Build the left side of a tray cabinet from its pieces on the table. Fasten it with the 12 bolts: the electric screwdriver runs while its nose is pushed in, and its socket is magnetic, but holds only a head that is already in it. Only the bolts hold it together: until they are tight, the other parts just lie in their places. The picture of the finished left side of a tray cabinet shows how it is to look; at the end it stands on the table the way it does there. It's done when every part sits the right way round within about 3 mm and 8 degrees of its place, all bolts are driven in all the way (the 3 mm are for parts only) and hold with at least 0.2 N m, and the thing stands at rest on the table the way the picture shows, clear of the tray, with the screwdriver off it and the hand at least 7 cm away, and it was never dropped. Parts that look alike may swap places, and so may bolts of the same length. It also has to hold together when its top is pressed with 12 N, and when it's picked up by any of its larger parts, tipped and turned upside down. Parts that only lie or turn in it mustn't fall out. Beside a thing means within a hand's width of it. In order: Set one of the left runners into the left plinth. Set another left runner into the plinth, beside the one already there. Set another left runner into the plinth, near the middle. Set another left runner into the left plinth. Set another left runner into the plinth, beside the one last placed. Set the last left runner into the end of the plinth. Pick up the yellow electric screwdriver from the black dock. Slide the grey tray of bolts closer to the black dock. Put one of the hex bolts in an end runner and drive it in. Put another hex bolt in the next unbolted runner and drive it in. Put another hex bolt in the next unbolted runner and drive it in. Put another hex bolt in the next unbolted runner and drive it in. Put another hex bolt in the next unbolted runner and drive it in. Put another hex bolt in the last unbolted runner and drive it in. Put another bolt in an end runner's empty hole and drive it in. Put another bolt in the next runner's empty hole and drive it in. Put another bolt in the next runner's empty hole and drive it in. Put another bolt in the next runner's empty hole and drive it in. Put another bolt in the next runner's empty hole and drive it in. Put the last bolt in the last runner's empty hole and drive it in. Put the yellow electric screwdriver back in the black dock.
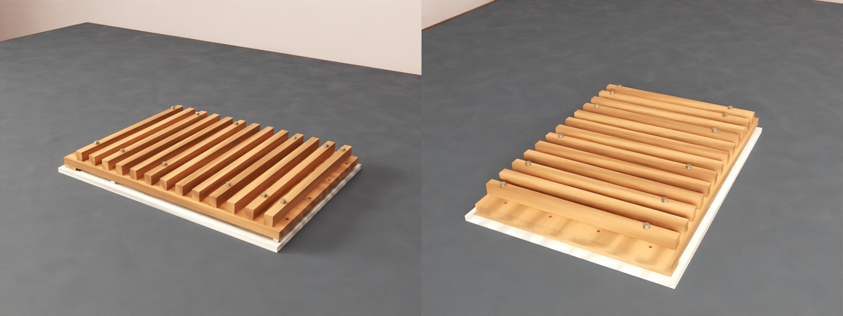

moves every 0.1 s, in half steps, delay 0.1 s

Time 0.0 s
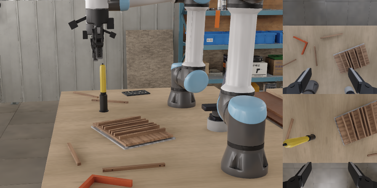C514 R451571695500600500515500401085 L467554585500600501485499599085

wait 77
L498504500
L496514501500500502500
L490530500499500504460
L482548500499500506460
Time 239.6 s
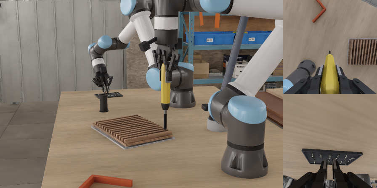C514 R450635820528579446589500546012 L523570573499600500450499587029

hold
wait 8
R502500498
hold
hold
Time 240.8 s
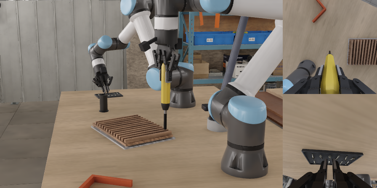C514 R450635819528579446589500546012 L523570573499600500450499587029

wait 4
R500502498
hold
R500504500
hold
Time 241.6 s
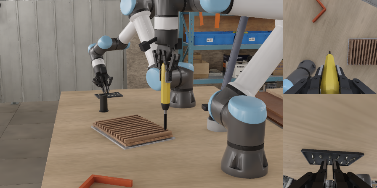C514 R450636819528579446589500546012 L523570573499600500450499587029

R500502500
R500502500
R500504500
hold
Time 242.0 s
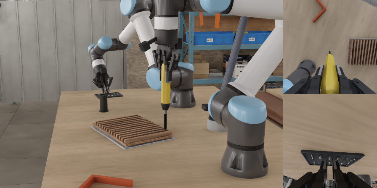C514 R450636819528579446589500546012 L523570573499600500450499587029

R500502500
R500502500
R500504500
hold
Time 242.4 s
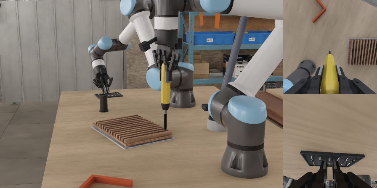C514 R450637819528579446589500546012 L523570573499600500450499587029

R500502500
R500502500
R500504500
hold
hold
hold
R500506500
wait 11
R500504500
R500500500
R498496500
hold
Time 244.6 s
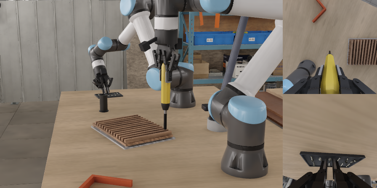C514 R450637819528579446589500546012 L523570573499600500450499587029

R498498502
hold
hold
hold
